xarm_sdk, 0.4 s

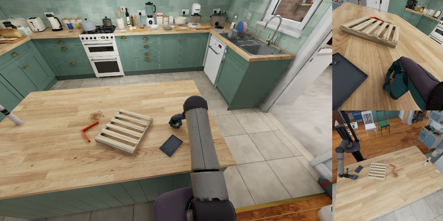R 615 6 10, -29 23 -93, 56 83 3, 0, tips 18 38 106, 19 53 108, 6 44 70, -10 41 62, -21 39 56. Base. Camera 24 143 807, 70 -9 -71, -13 -99 0
arm.set_servo_cartesian([615.4, 5.8, 9.6, 177.9, -21.8, 146.9])
arm.set_gripper_position(0)
arm.move_thumb(17.7, 37.5, 105.7)
arm.move_index(18.9, 53.1, 108.0)
arm.move_middle(6.1, 43.8, 69.5)
arm.move_ring(-9.8, 41.2, 61.6)
arm.move_little(-21.5, 39.3, 56.2)
base.move(0.0, 0.0, 0.0)

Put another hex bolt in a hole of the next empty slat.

arm.set_servo_cartesian([613.7, 16.0, 14.8, 178.0, -22.4, 141.2])
arm.move_thumb(17.8, 39.1, 105.0)
arm.move_index(18.9, 51.8, 107.3)
arm.move_middle(6.0, 43.8, 70.2)
arm.move_ring(-9.8, 41.3, 61.4)
arm.move_little(-21.3, 39.3, 56.7)
